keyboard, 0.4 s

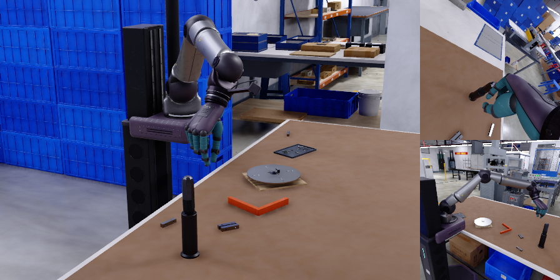R -7 443 1313, 5 100 3, -64 6 -77, 1, tips 16 35 125, 17 59 126, 6 44 70, -10 40 62, -21 39 56. Base. Camera 682, 0 29 96, 100 1 0

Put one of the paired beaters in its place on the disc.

> d34 f59 w46 i1 e14 j1 z27 thumb 0 -10 0 index 0 8 -1 middle 0 0 3 ring 0 0 3 little 0 0 4
